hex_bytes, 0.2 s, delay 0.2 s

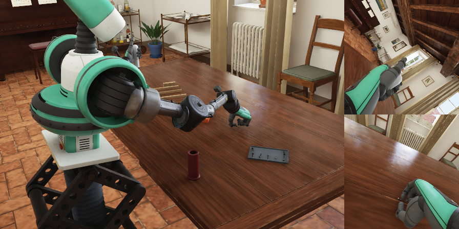R 265 699 1378, -12 97 21, 91 3 40, 2, tips 17 34 106, 18 59 108, 6 43 74, -10 40 66, -22 39 60. L -172 420 1845, 91 -25 34, 37 9 -92, 0, tips 68 -94 79, 21 -36 79, 5 -30 68, -11 -28 64, -27 -34 70. Base. Camera 706, -2 41 91, 100 4 0

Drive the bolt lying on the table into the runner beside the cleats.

800800800800800800F9F8008008008008008008008008008008008008008008008237F880D800800800FFF800800800800800800800800800800800800800800800800800800
